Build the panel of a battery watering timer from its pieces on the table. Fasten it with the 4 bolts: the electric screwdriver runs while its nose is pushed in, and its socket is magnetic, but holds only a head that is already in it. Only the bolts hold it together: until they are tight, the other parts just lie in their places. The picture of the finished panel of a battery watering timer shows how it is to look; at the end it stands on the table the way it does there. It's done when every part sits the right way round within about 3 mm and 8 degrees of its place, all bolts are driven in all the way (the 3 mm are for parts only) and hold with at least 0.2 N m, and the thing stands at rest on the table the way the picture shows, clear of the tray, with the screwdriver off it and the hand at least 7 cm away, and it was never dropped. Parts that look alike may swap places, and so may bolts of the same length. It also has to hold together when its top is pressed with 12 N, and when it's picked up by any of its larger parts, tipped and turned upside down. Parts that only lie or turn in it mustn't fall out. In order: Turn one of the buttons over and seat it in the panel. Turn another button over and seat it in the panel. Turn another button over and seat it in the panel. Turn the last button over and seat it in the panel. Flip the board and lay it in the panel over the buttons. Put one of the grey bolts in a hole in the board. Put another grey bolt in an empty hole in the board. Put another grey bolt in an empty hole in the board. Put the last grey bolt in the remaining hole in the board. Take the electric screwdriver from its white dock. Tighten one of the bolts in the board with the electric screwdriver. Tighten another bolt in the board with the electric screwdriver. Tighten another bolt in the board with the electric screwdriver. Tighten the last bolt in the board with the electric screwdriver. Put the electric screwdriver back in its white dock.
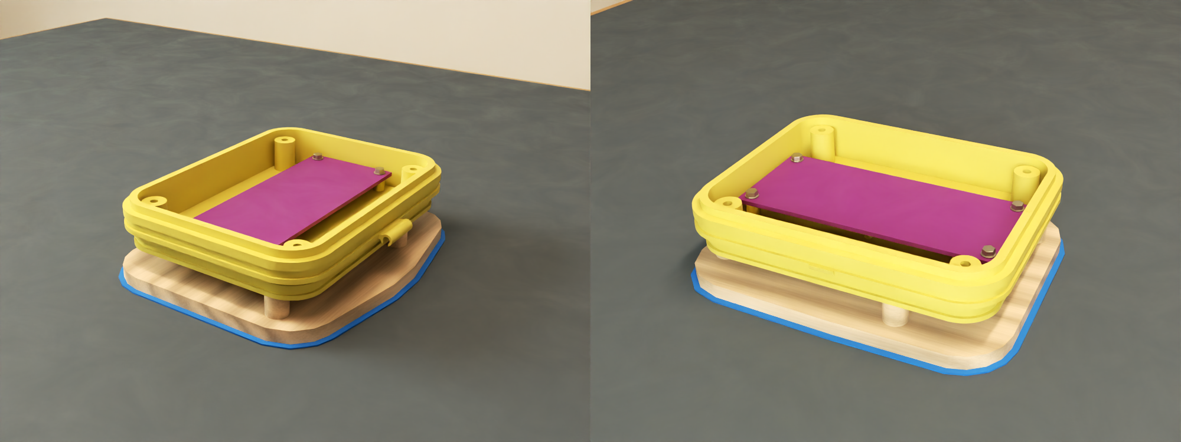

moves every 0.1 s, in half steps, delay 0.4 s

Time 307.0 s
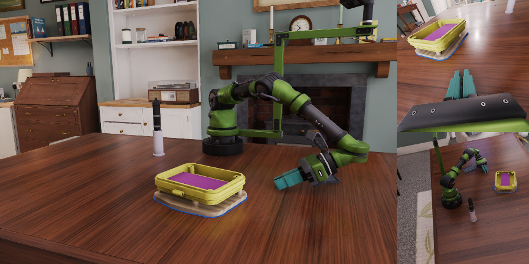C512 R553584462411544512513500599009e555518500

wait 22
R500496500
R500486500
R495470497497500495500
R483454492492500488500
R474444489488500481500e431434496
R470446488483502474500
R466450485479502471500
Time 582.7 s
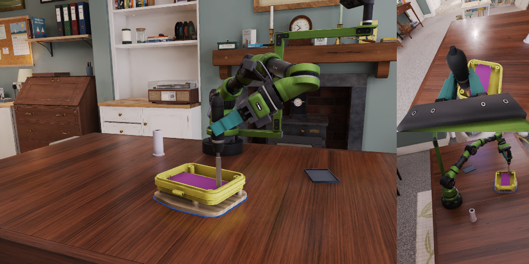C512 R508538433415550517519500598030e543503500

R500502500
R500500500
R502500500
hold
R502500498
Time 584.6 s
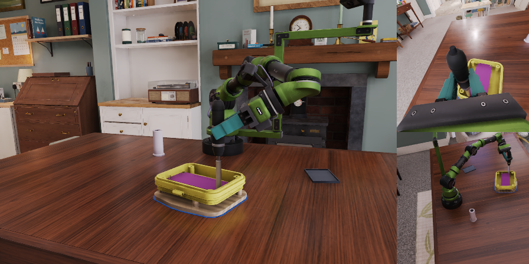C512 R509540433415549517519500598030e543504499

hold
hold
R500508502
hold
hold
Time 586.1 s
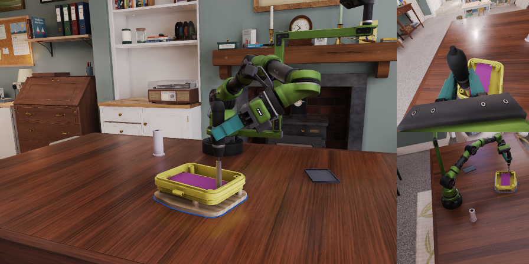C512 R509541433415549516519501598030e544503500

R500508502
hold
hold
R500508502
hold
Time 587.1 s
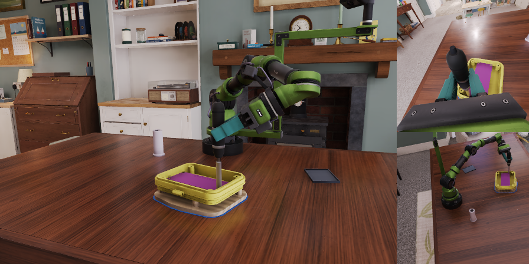C512 R509541433415549516519501598030e544504500

R500508502
hold
hold
hold
R500508502
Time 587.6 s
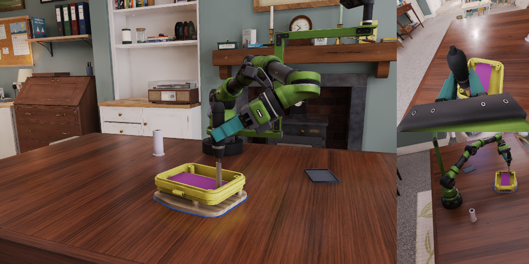C512 R509541433415549516519501598030e544504500

hold
hold
hold
hold
hold
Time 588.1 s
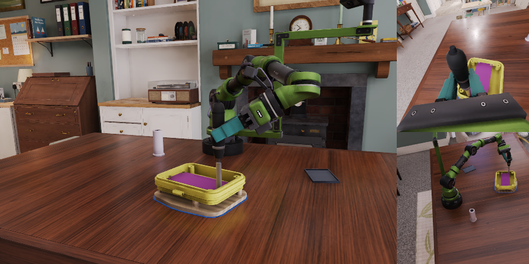C512 R509542433415549516519501598030e544504500

hold
Re539514508
hold
hold
hold
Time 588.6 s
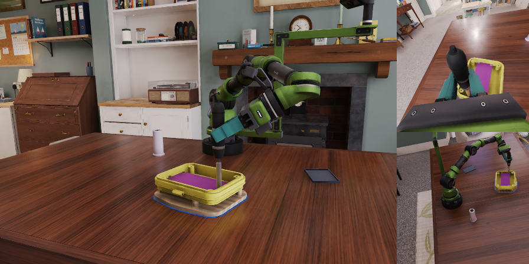C512 R509542433414549516519501598030e544504500

hold
hold
hold
hold
hold
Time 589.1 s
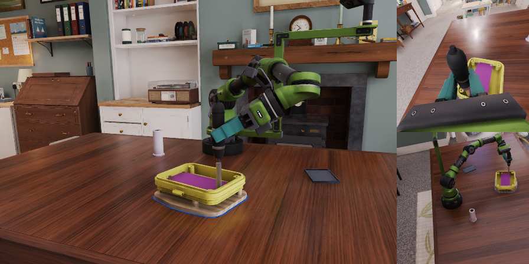C512 R509542433414549516518500598030e548505501

hold
hold
hold
hold
hold
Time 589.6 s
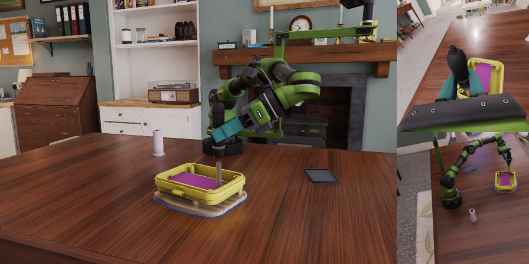C512 R509542433414549516519501598030e548505501

hold
hold
hold
hold
hold
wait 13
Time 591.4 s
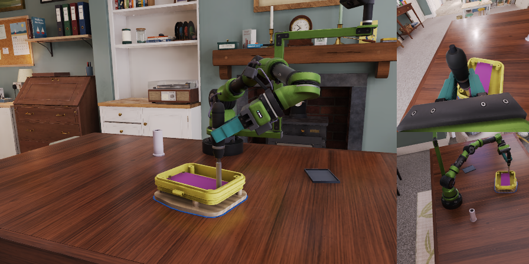C512 R509542433415549516519501598030e548505501

hold
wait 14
R500498502
R499490504
R499478504
R501466504
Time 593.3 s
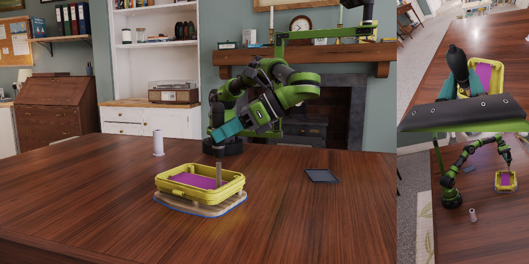C512 R509542433415549516519501598030e548505501

R505464507
R511464515
R525474529
R538490544
R536504544
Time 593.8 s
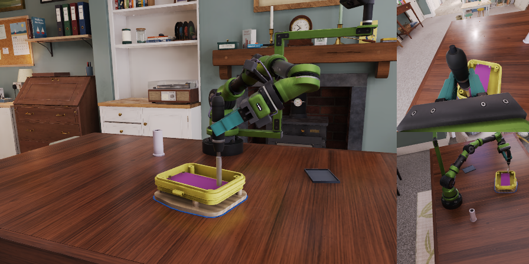C512 R509536434415550517519500598030e548503502

R528514534
R516518520
R507514507
R502508500
R500506498
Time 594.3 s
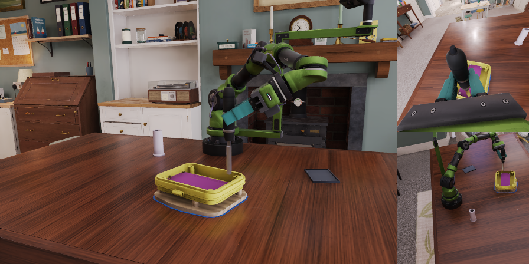C512 R517534444415550517519500598030e554493510

hold
hold
hold
hold
hold
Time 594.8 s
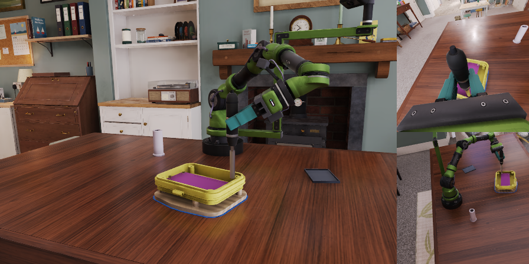C512 R518537445415550517519500598030e555493510

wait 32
R500502500
R498508500
R498510500
R500508500
R500506500
R500506500
hold
hold
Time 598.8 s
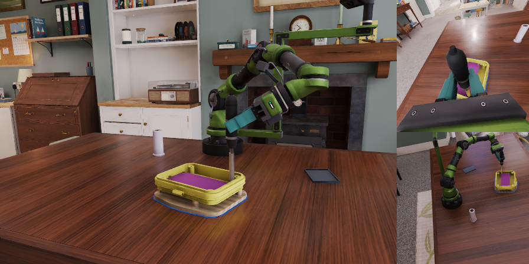C512 R518539445415550517519500598030e555494510

hold
hold
R500504500
hold
hold
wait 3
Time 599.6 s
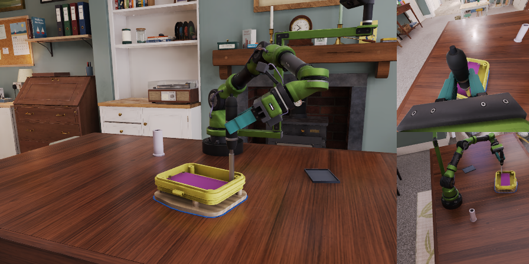C512 R517539445415549517519500598030e555494510

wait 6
R502506502
hold
hold
hold
R500506502
hold
hold
hold
hold
R502504502
hold
hold
hold
R500506502
hold
hold
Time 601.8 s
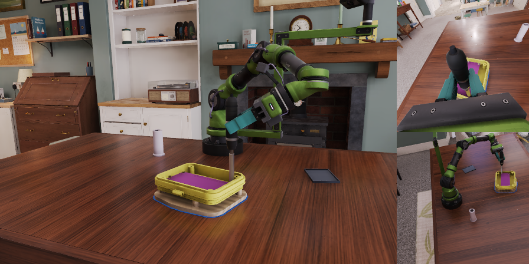C512 R518539445415550516519501598030e555493510

hold
R500506502
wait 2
R502508502
R502506502
hold
R500506502
hold
R500504502
R500506502
hold
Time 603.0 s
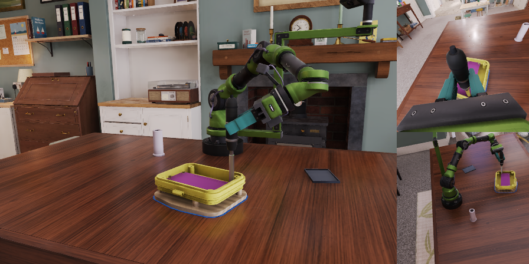C512 R518540445415549516519501598030e555493510

hold
hold
hold
hold
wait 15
R500506502
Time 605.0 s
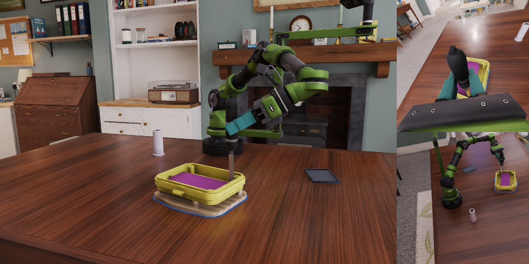C512 R518540445415549516519501598030e555493510

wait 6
Re508506500
hold
hold
R502506502
R502508502
hold
R500508502
hold
R500508502
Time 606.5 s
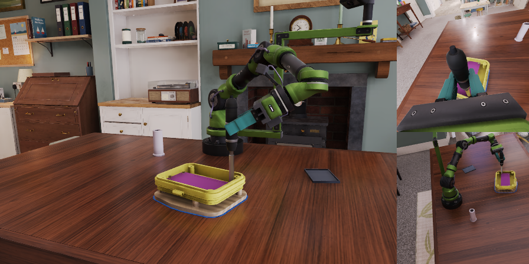C512 R518540445415549516519501598030e556494510

hold
R500508502
hold
hold
hold
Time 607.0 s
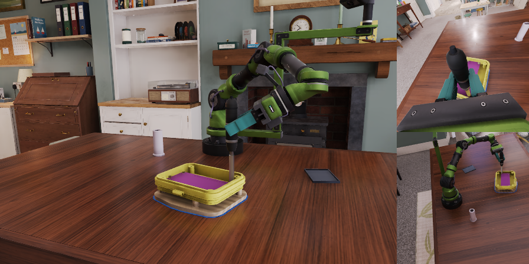C512 R518541445415549516519501598030e556494510

hold
hold
hold
hold
hold
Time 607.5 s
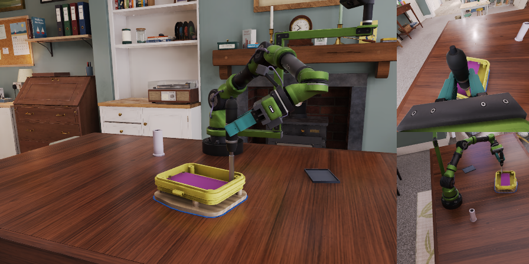C512 R518541445415549516519501598030e556494510

R500508502
hold
R500506502
hold
hold
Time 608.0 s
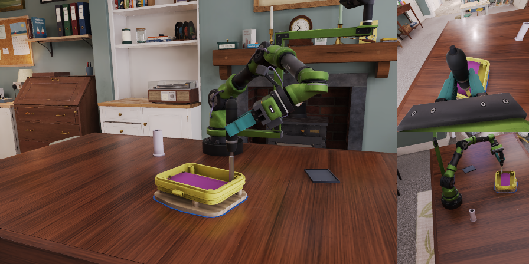C512 R518541445415549516519501598030e556494510

hold
hold
hold
hold
hold
